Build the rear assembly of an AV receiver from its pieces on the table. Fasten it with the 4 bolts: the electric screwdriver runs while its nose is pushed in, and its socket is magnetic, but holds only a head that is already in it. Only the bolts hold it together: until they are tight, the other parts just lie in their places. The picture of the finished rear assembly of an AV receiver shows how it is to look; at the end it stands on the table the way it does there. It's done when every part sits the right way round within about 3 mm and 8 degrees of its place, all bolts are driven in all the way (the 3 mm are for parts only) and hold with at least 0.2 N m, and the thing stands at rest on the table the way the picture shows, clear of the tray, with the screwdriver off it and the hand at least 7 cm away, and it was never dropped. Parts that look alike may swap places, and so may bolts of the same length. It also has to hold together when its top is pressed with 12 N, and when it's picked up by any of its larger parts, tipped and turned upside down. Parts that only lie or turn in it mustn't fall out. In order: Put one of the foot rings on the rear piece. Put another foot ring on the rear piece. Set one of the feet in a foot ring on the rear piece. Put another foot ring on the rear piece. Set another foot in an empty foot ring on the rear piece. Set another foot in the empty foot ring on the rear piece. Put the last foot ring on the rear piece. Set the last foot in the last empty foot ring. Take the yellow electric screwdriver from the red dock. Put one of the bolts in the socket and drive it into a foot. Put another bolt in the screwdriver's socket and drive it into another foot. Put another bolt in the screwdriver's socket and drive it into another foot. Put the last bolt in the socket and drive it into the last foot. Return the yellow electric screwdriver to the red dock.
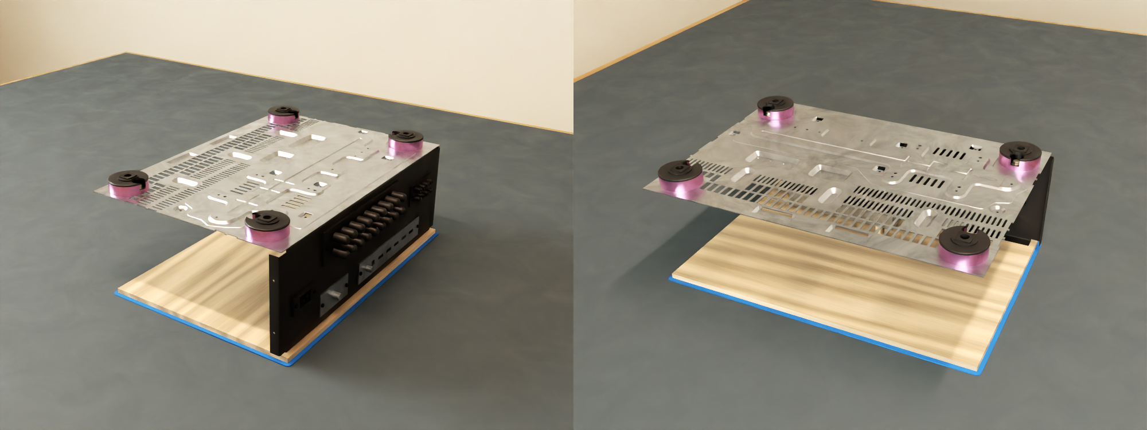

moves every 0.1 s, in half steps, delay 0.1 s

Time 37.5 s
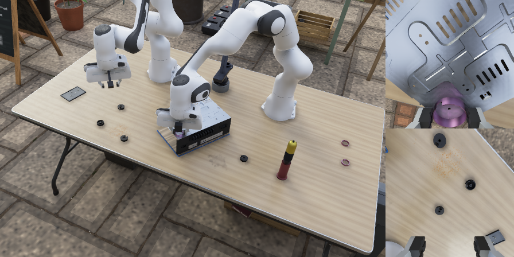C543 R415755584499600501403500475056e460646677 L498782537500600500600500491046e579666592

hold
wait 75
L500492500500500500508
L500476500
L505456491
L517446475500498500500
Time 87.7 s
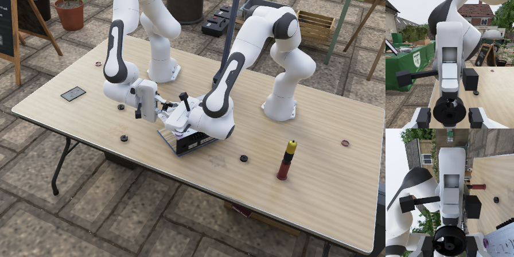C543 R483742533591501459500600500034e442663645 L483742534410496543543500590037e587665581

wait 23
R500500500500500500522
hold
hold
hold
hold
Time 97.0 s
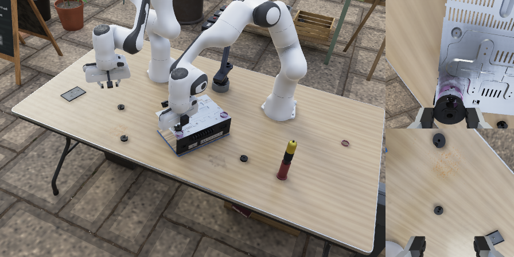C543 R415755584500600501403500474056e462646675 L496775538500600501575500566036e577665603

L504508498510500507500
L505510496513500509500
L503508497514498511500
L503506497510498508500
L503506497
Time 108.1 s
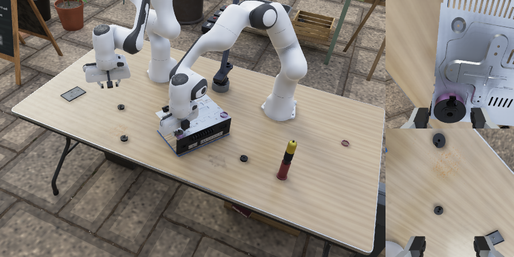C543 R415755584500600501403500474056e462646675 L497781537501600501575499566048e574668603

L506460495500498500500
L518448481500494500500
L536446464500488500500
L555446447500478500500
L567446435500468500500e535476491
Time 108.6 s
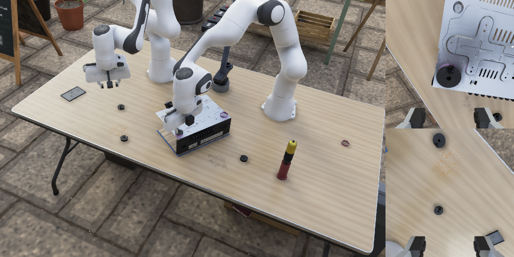C543 R415755584500600501403500474056e462646675 L503769532500600500570499571056e579663602

L574452431500456500500
L575458433499448498500
L580464433499440498500
L580468433500436500500
L583470436500436500500e523488492
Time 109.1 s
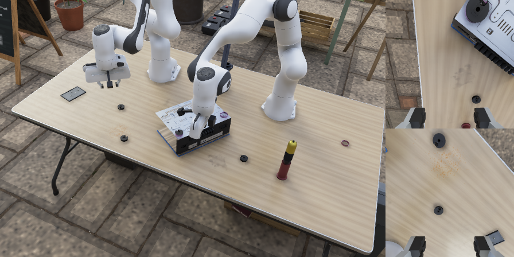C543 R415755584500600501403500474056e462646675 L523758514500600500531500595056e589657599

L588472438499436498500
L589472440499434498500
L592474441500434500500
L591478448500436500500
L592480452499436498500e515496493
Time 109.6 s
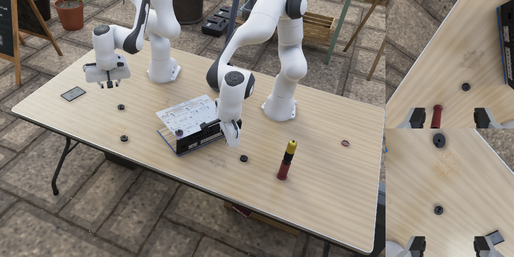C543 R415755584500600501403500474056e462646675 L549750497500600500465500594056e598653596

L595482453499436498500
L600484455499436498500
L602488458500434500500
L602490463500434500500e506500493
L604494468499434498500
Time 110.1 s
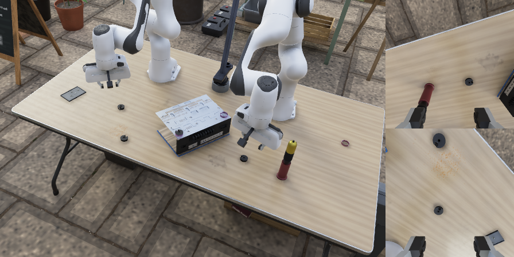C543 R415755584500600501403500474056e462646675 L575746485500600500417500556056e601652594

L607496474499436498500
L605496481500436500500e502500495
L606498487500434500500
L609504494501434497500
L614510504502434499500
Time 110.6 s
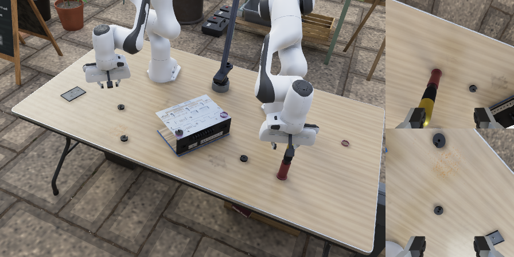C543 R415755584500600501403500474056e462646675 L601745481500600500400500504056e602652593

L611514513500436500500
L610516520499436498500e489504500
L607518528499436498500
L605520534499434498500
L603522539500434500500
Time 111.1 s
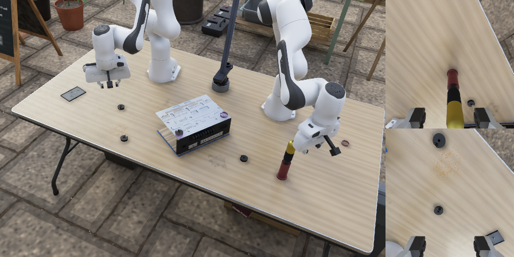C543 R415755584500600501403500474056e462646675 L630749486500600500416500446056e600653592

L594524543500436500500
L592528548500436500500
L588532554501436497500
L586534560501436497500
L583536563500436500500
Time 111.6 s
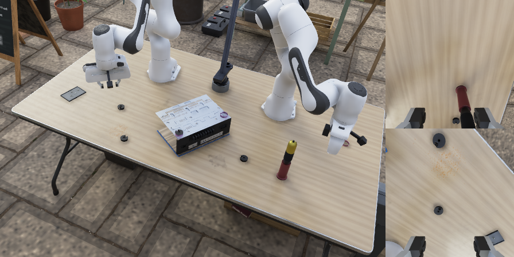C543 R415755584500600501403500474056e462646675 L655757498501600500463501407056e597655590

L581538567500436500500
L578542570502436499500
L574542572502436499500
L572544573500436500500
L571544573499438498500
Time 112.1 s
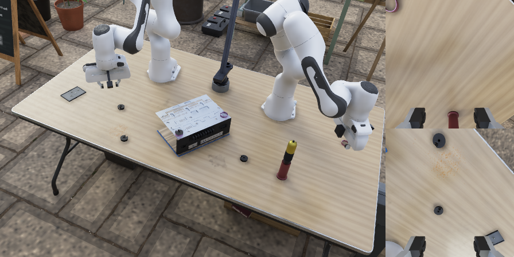C543 R415755584500600501403500474056e462646675 L676767517500600501522501402056e597657584

L568546577502442499500
L565544580502450499500
L560542580500460500500
L558544579500470500500
L557548577500478500500
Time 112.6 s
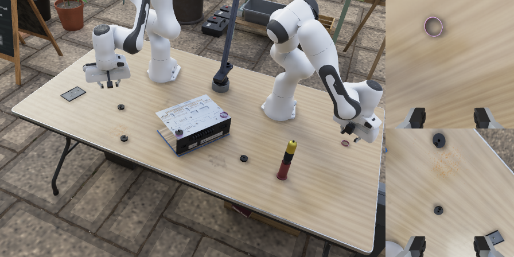C543 R415755584500600501403500474056e462646675 L694781539499600501566501425056e609658573

L555550578499486498500
L553550575499494498500
L548546566
L539542553
L526532539
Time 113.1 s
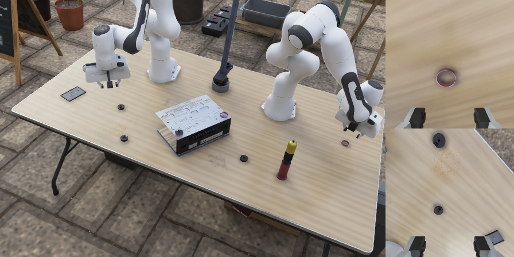C543 R415755584500600501403500474056e462646675 L706792556500600500570500429056e625659567

L517526528502498499500
L509520516
L506516508
hold
hold
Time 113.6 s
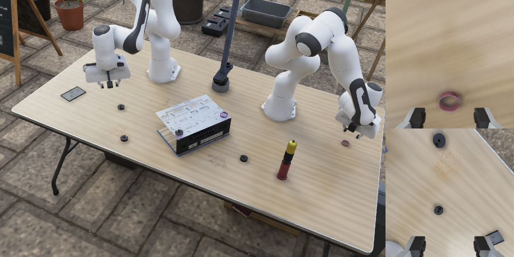C543 R415755583500600501403500474056e462646675 L710798562500600501571501429056e632663561

hold
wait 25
L499502498500508500500
L498502495500522500500
L496502491500532500500e500500500
L496502491500536500500
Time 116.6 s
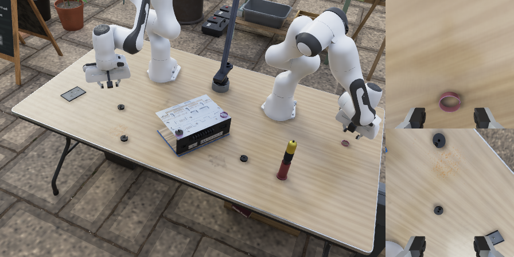C543 R415755584500600501403500474056e462646675 L710798561500600501563501422056e633663561

L498504495500536500500
L499502494500536500500
L499502494500538500500
L497502493500538500500
L498502495500536500500
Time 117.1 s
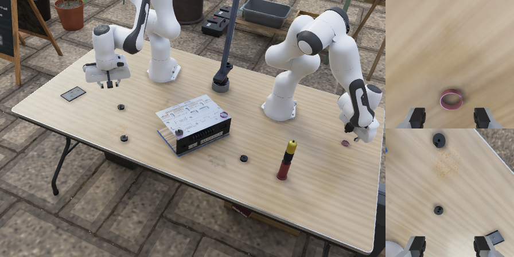C543 R415755584500600501403500474056e462646675 L709799559500600501532501405056e635662562

L498502495500536500500
L498502495500536500500
L498502495500538500500
L498504495500534500500
L498502495500530500500
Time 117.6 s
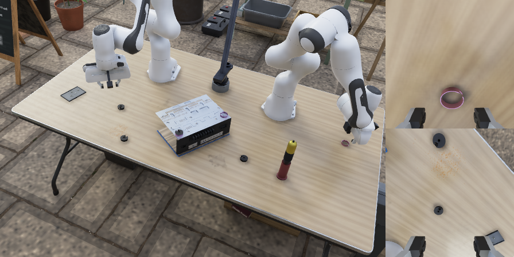C543 R415755584500600501403500474056e462646675 L708800557500600501501501400056e636662564

L498502495500522500500
L498504495500514500500
L498504495500508500500
hold
hold
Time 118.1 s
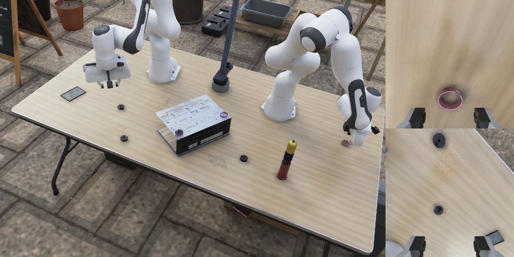C543 R415755584500600501403500474056e462646675 L708801556500600501482501402056e637661564

hold
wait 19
L500500500500504500500
L498502501500516500500
L498504501500526500500e502500499
L496504502500534500500
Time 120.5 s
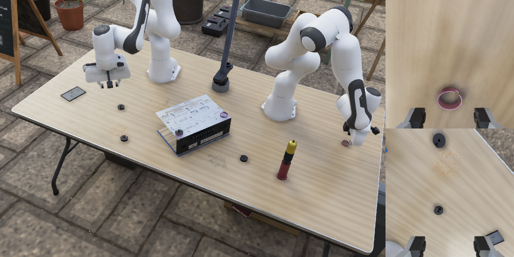C543 R415755584500600501403500474056e462646675 L707801556500600501475501403056e638661564

L496504502500536500500
L498504501500536500500
L497504499500536500500
L497502499500536500500
L496502502500536500500
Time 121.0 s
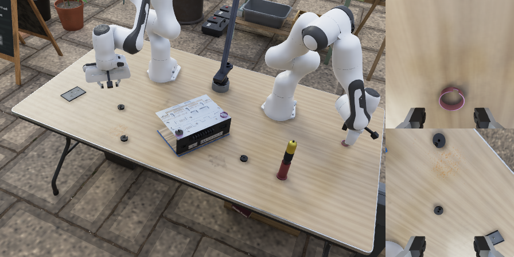C543 R415755584500600501403500474056e462646675 L707802556500600501447501415056e640661565

L496504502500536500500
L496504502500536500500
L497504499500536500500
L498504501500536500500
L498504501500536500500
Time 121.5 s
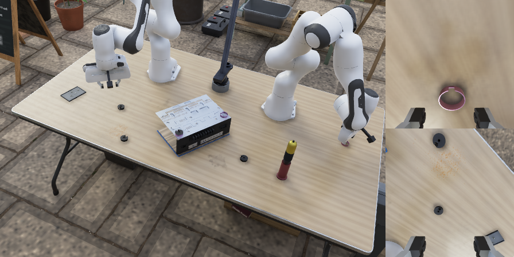C543 R415755584500600501403500474056e462646675 L706803556500600501420501441056e642660566

L498504501500536500500
L497504499500536500500e504500500
L496504500500536500500
L498504501500536500500
L498506501498536501500
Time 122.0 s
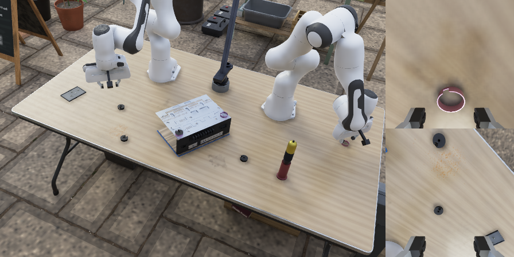C543 R415755584500600501403500474056e462646675 L705804556501600500404501471056e644660567

L498508501498532501500
L497510499500524500500
L497514499500514500500
L498516501
L499516503
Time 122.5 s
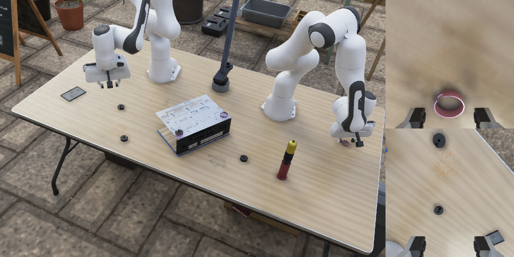C543 R415755584500600501403500474056e462646675 L704807556500600500400500494056e647662566

L499512503
L500506500
hold
hold
L500500500500500500476
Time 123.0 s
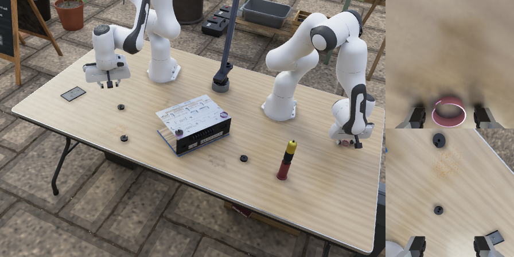C543 R415755584500600501403500474056e462646675 L704809556500600500400500493056e648663565

hold
hold
hold
hold
hold
L500500500500500500494
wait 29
R500498500 L500488500
R500494500 L499472498
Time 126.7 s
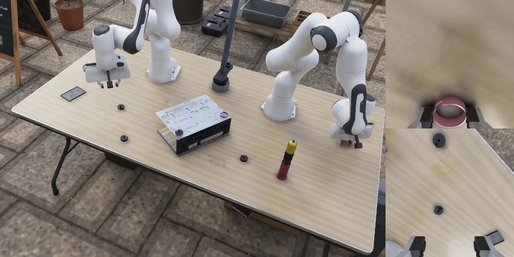C543 R415755584500600501403500474056e462646675 L704809557500600500400500493036e648663565

R501492502 L489452490
R502494504 L471442480
R501498506 L461440472502500499500
R501500506 L455448468e459462565
R501502506 L452452467
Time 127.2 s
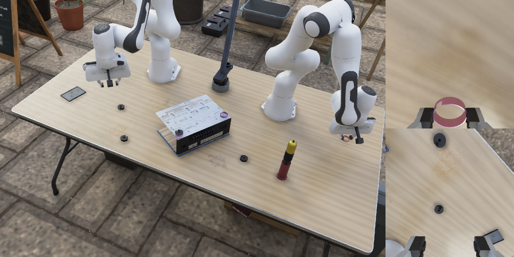C543 R415754584500600501403500474056e463646676 L700797553500600500400500493036e640654577

R502502505 L458460471500502500500e501470579
R502502504 L469474481e524480573
R502504504 L475488487501502502500e541488567
L475490489
R501504502 L476484487
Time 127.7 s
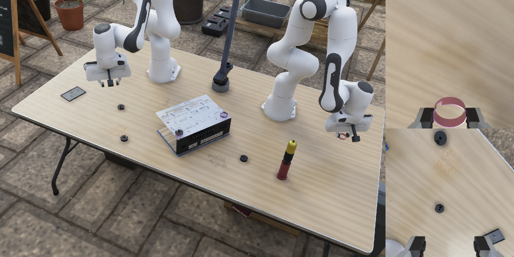C543 R415755586500600501403500474056e464645677 L690788546500600501400501494036e641647595

R500504504 L471478485
R501508508 L456470476498502501500
R502510510 L438460464498504501500
R505514511 L424450458
R505518511 L414448455
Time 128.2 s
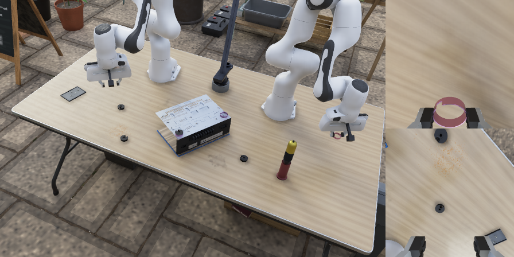C543 R415757587500600501403500474056e464645677 L677780539501600500400501495036e650647617

R504520514 L408450456501502502500e509506544
R505524515 L406452457501504502500
R505524515 L405450460
R505524515 L402452463501504502500
R505524515 L399456467501504502500
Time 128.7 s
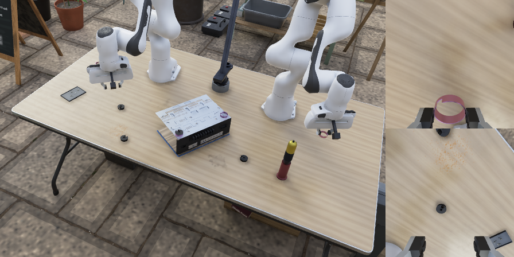C543 R417763591500600501403500474056e463645677 L653767528501600500400501497036e652648625

R505524515 L396460470501504502500
R505526515 L397464472501504502500
R503526516 L395468477501504502500
R503526516 L394470480501504502500
R504524514 L394470480
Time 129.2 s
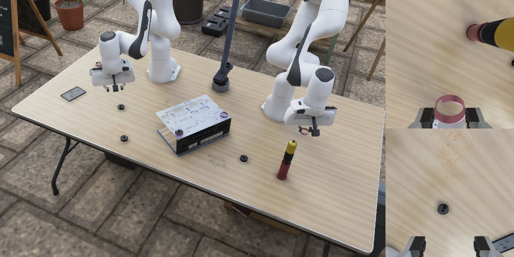C543 R418769595500600501403500474056e462646676 L629758522501600500400501499036e650647622

R504526514 L393472482501504502500
R505528515 L391478488e483494466
R504526514 L390480495501504502500
R504528514501500502500 L388482500
R501528513 L384482502
